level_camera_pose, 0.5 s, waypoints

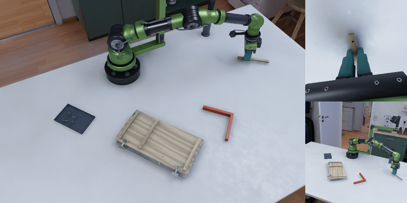R 467 944 957, 12 99 0, 19 -3 98, 11. Camera 967, 0 81 59, 100 0 0
R617736489512599500519497598011

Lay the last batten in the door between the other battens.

R603723472511599502502498600000
